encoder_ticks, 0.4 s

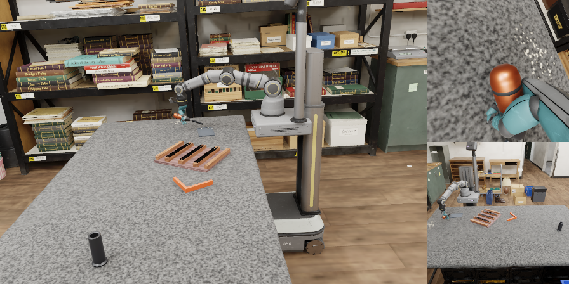R joints 6 68 -18 44 15 71 53, 595 -100 48, -23 55 -80, 24 -77 -59, 0, tips 13 33 102, 17 39 104, 3 35 101. Torso joints 510. Base. Camera 360 2041 743, 3 -93 -36, -100 -1 -6
2117,2821,1848,2552,2222,2857,2646,0,13,33,102,17,39,104,3,35,101,510,0,0,2048

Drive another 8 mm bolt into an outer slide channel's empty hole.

2119,2923,1852,2383,2223,2919,2690,0,17,51,95,15,20,93,4,34,100,510,0,0,2048
